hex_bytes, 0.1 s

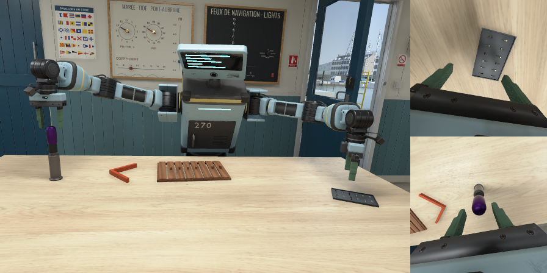R -583 212 984, 0 100 1, -100 0 -9, 58. L 572 346 949, 1 100 0, -37 0 -93, 110. Base. Camera 1194, 1 23 97, 100 -4 0

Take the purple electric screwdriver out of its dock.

7FD7FA89980080080079B800800800800800800000800800800
